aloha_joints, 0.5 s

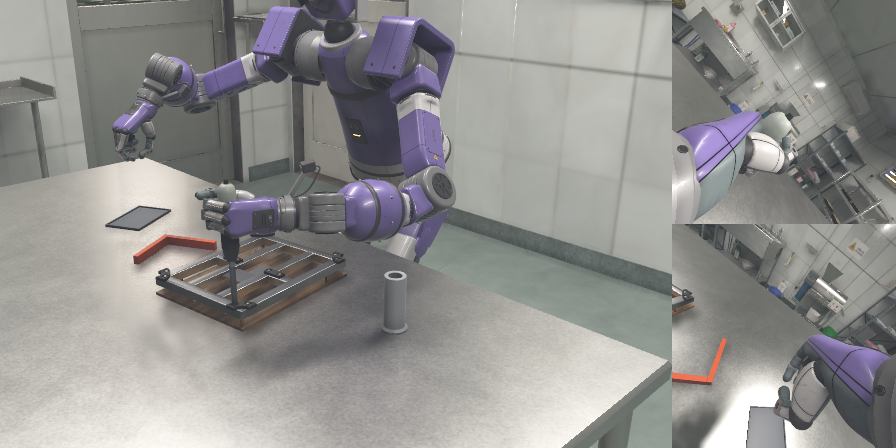R joints 64 60 -26 123 49 -85 41, 503 -270 172, 0 0 -100, 100 1 0, 2, tips 17 34 106, 18 59 108, 7 43 74, -10 41 66. L joints 57 33 -12 79 111 -31 18, 669 206 224, 33 -94 3, -94 -33 -4, 0, tips 35 -65 102, 20 -39 66, 5 -38 66, -10 -36 60. Torso joints 384. Base. Camera 1364 1209 636, -67 -65 -35, -69 72 -1
[0.995, 0.581, -0.208, 1.385, 1.937, -0.541, 0.306, 0.00, 0.035, -0.065, 0.102, 0.020, -0.039, 0.066, 0.005, -0.038, 0.066, -0.010, -0.036, 0.060, 1.110, 1.049, -0.449, 2.151, 0.861, -1.483, 0.714, 0.02, 0.017, 0.034, 0.106, 0.018, 0.059, 0.108, 0.007, 0.043, 0.074, -0.010, 0.041, 0.066, 0.384, 0.000, 0.000, 0.000]

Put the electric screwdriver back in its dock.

[1.036, 0.670, -0.259, 1.471, 1.892, -0.495, 0.479, 0.00, 0.035, -0.066, 0.102, 0.020, -0.047, 0.057, 0.005, -0.046, 0.059, -0.010, -0.044, 0.054, 1.110, 1.049, -0.448, 2.152, 0.861, -1.483, 0.715, 0.01, 0.017, 0.034, 0.106, 0.018, 0.059, 0.108, 0.006, 0.043, 0.074, -0.010, 0.041, 0.065, 0.384, 0.000, 0.000, 0.000]
